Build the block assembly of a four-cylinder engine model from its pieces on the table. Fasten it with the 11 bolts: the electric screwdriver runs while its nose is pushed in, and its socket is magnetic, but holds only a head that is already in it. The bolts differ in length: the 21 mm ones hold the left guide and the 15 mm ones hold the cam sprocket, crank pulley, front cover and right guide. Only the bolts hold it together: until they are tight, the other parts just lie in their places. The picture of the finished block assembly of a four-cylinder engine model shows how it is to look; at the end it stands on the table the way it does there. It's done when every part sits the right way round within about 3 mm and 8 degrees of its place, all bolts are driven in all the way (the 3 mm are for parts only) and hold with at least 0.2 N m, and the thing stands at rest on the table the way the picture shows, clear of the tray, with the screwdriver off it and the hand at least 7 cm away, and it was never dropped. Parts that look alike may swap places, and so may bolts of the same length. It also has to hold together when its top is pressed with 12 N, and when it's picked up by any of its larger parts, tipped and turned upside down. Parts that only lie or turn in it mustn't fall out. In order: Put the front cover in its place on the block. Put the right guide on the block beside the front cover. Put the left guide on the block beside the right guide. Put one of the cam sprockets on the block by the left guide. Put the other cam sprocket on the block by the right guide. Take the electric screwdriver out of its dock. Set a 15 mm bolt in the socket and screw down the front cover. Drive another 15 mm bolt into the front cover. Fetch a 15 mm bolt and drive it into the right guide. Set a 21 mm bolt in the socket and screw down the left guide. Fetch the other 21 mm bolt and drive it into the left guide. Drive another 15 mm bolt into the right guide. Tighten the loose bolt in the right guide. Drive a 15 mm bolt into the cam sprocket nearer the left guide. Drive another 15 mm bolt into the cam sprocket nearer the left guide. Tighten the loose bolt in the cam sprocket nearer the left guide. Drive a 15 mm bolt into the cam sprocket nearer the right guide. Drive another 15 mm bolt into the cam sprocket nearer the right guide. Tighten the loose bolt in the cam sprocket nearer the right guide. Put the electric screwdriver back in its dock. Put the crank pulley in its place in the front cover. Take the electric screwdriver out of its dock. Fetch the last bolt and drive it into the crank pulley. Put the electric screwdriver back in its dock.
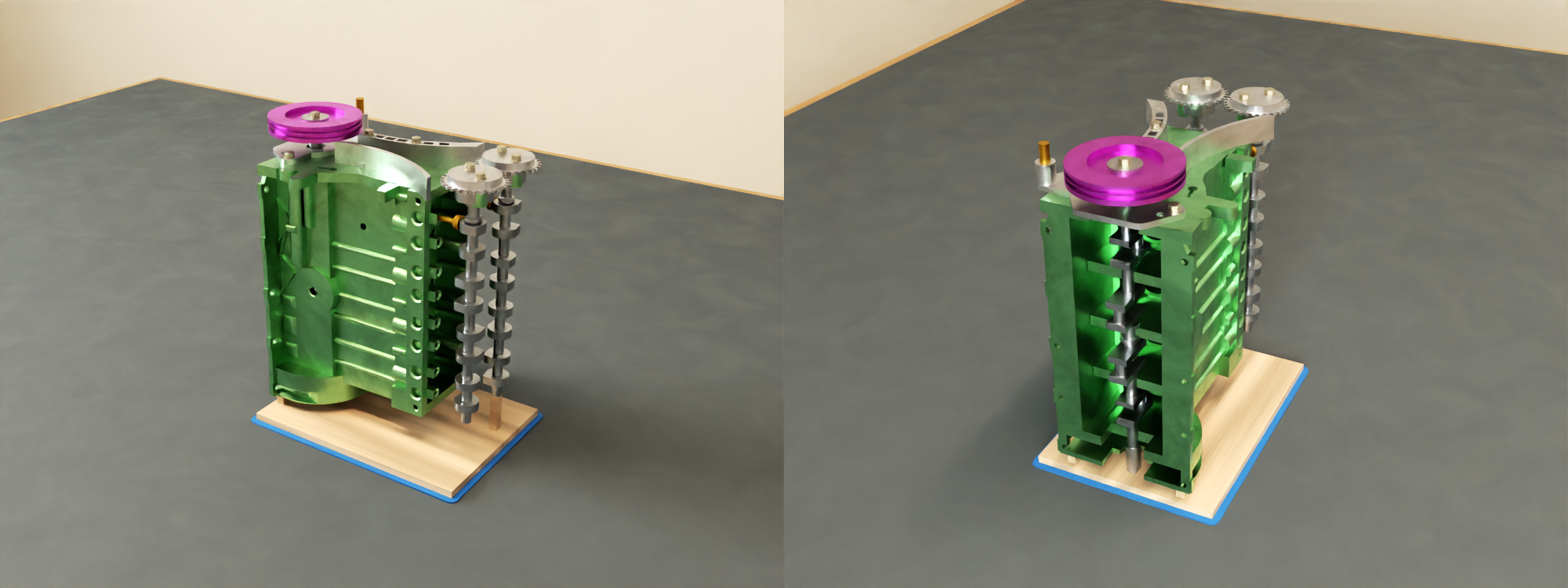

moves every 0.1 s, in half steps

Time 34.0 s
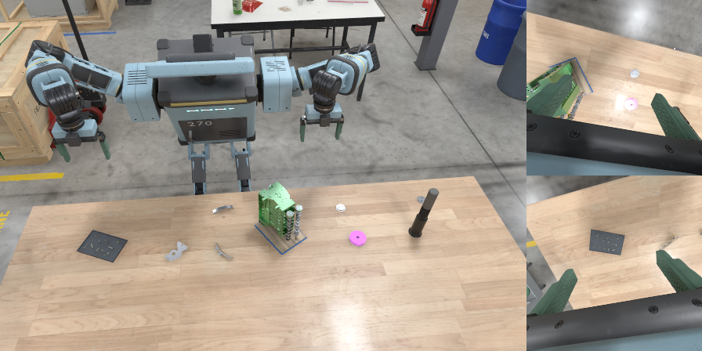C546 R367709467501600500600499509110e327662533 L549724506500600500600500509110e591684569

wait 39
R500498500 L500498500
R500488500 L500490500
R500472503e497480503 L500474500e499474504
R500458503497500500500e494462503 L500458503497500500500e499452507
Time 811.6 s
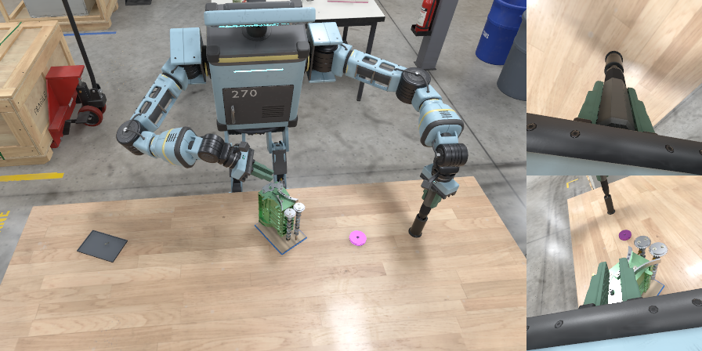C546 R507734471586550493491500400016e391721506 L640757462500600500458500591031e629692538

L500516503
L499512501
L500506500
L499502501
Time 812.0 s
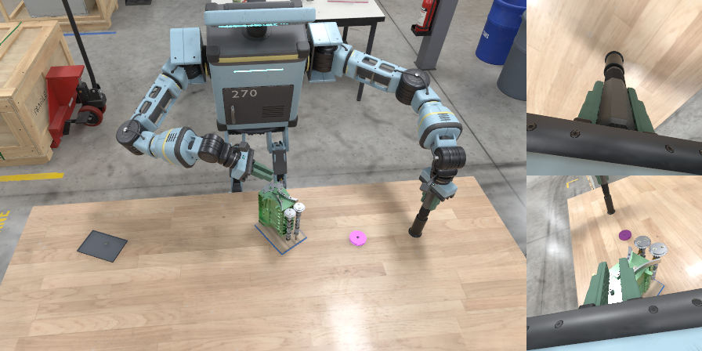C546 R507734471586550493491500400016e391721506 L640760462501600500458500591031e629693538

hold
hold
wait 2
L497502500501500501519
hold
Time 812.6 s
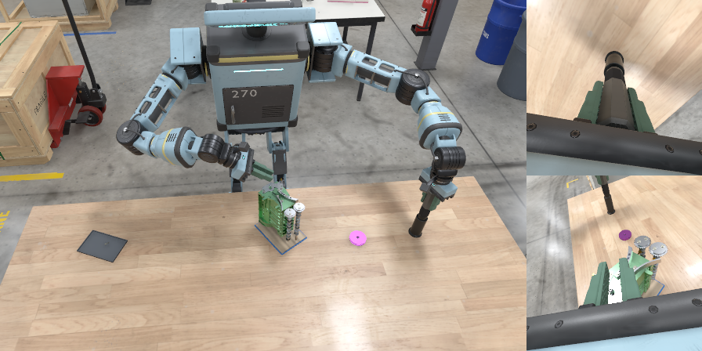C546 R507734471586550493491500400016e391721506 L640761462500600500458500591038e629693538

L499500501
hold
hold
hold
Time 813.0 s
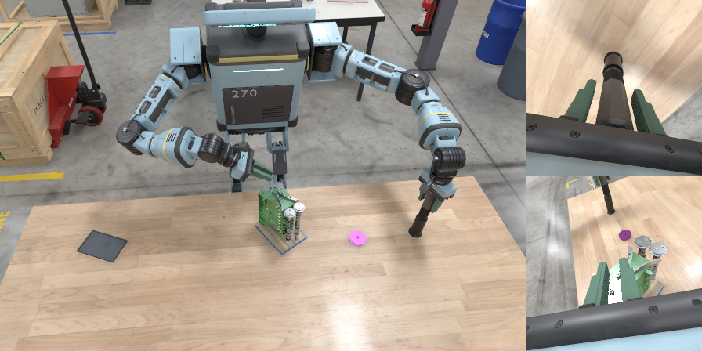C546 R507734471586550493491500400016e391721506 L640761463500600501458499591050e628693538

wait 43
L500496500
L501488499
L501472499
L500456500
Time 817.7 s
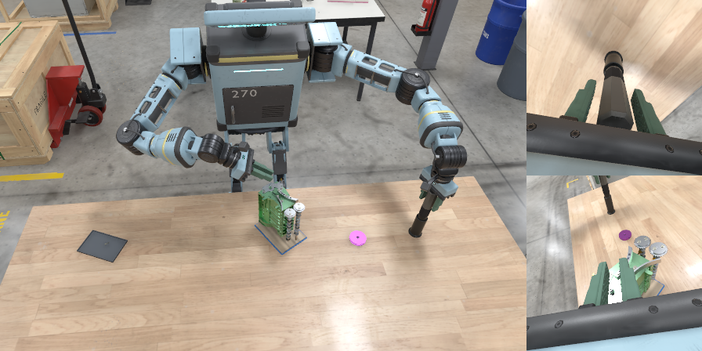C546 R507734471586550493491500400016e391721506 L640758462500600501458499591050e629692538

L500440500
L501428501
L499428501
L493434502
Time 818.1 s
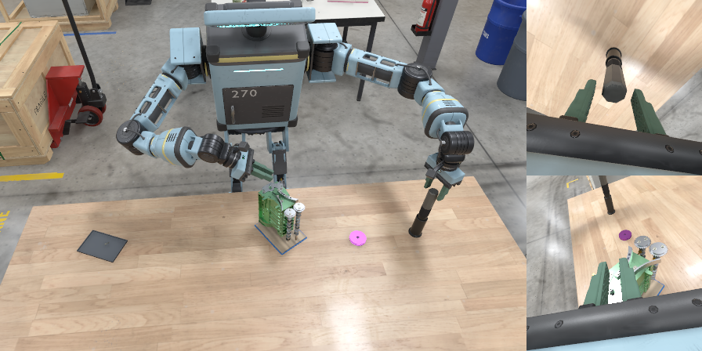C546 R507734471586550493491500400016e391721506 L640743463500600500458500591050e630687539

L480456498500500500510
L463486493
L446518491
L432540489e494508492
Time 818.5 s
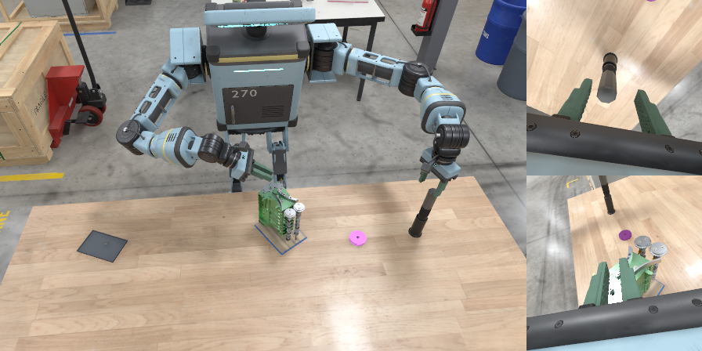C546 R507734471586550493491500400016e391721506 L632739462500600500458500591060e629686539

L424554487
L424556487
L424560487
L423556486
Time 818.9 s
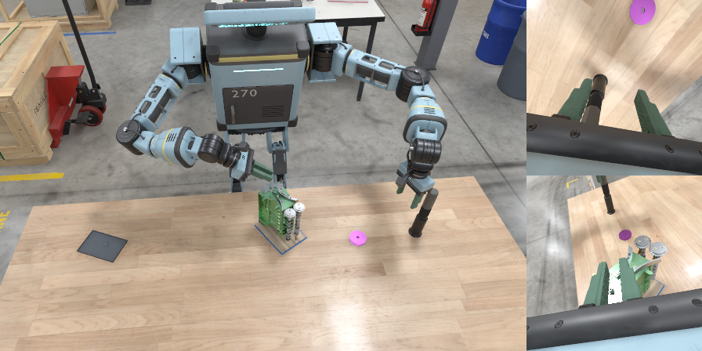C546 R507734471586550493491500400016e391721506 L616751459500600501458500591060e627689535

L423556486
L422556487
L423558489
L426558489
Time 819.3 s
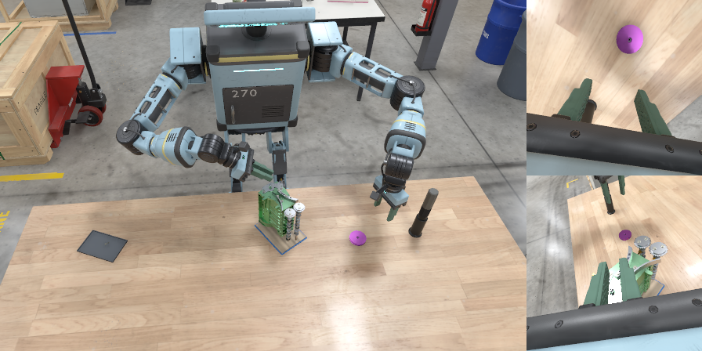C546 R507734471586550493491500400016e391721506 L599764456500600501458500591060e621695528

L430554490e471518470
L433546490
L449534491
L466526496
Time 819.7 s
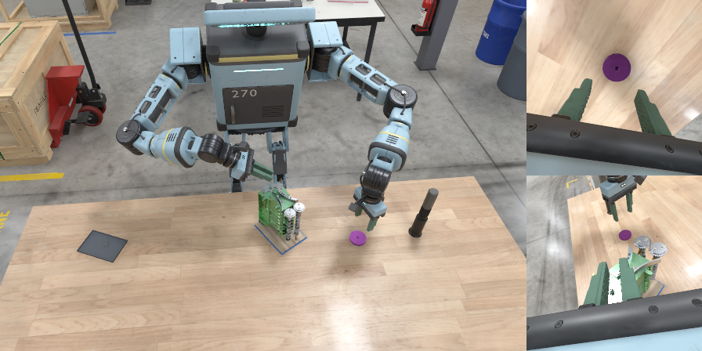C546 R507734471586550493491500400016e391721506 L585774454500600501458500591060e615699522

L483514498
hold
hold
hold
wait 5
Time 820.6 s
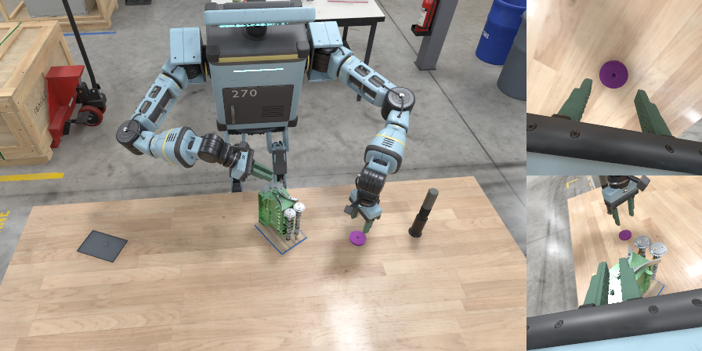C546 R507734471586550493491500400016e391721506 L583776454500600500458500591060e614700521

hold
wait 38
L500506500500500500516
L503516500
L507532504
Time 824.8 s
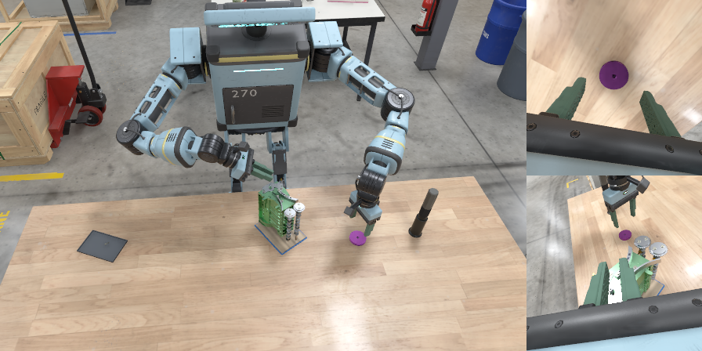C546 R507734471586550493491500400016e391721506 L583778454500600500458500591076e614701521

L509548508497502500500
L510560510
L512564508500502500500
L509558505
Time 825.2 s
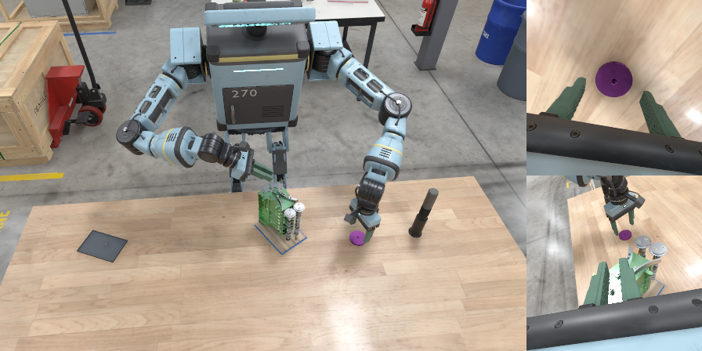C546 R507734471586550493491500400016e391721506 L586791455500600500459500591076e613706522

L504548501
L503536500
L500530500
L500522500
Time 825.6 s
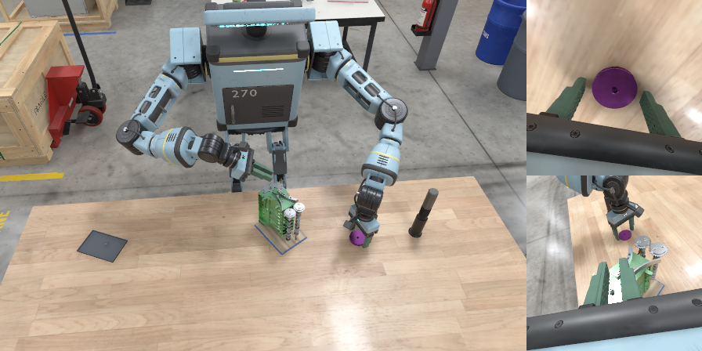C546 R507734471586550493491500400016e391721506 L586799456500600500459500591076e611711521

L499514499
hold
L500502500
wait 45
L500500500500500500460
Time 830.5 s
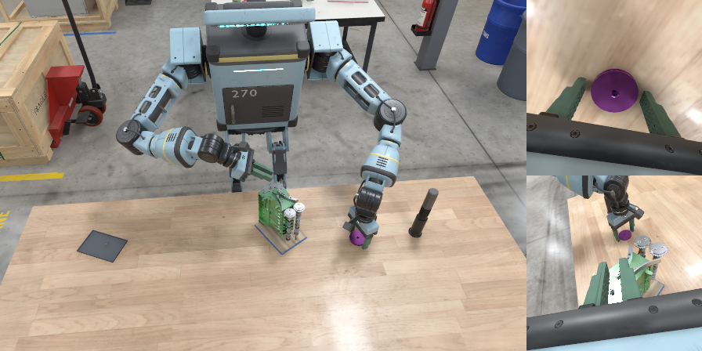C546 R507734471586550493491500400016e391721506 L586800455500600500459500591076e610712521

L500500500500500500460
L500500500500500500460
L500500500500500500460
L500500500500500500490
L500500500500500500490
L500500500500500500490
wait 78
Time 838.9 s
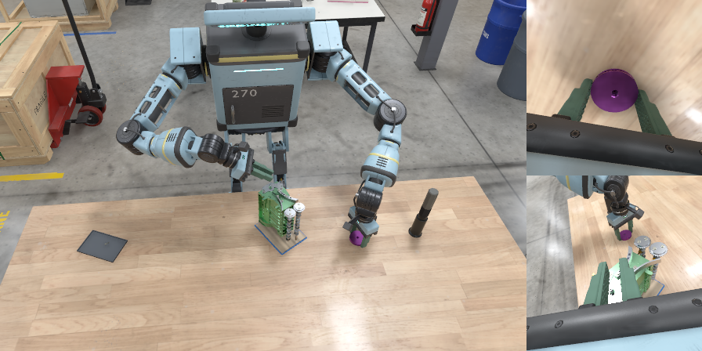C546 R507734471586550493491500400016e391721506 L586800455500600500459500591059e610712521

R500500500500500500540
R496492502497500497540 L500494500
R492482503494498495540 L500486500
R485466508488494489537 L496470502500500503500
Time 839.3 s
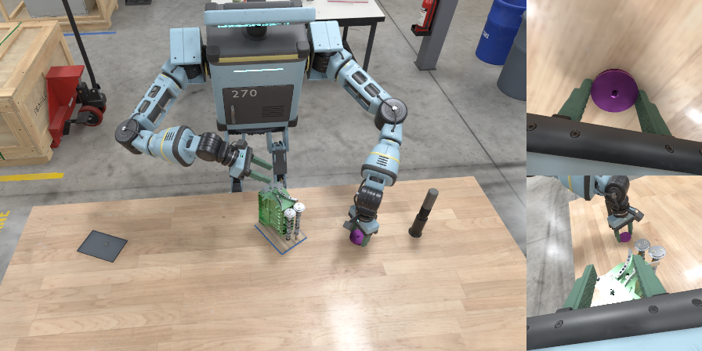C546 R506731472588547492492497400059e390721507 L586798455500600500459500591059e610711521

R476450511482492484500 L487456505502500507500
R467434515477492478500 L471442508503498517500
R461426521471490476500 L450434513505498527500
R461428521471488476500 L436432519508496535500
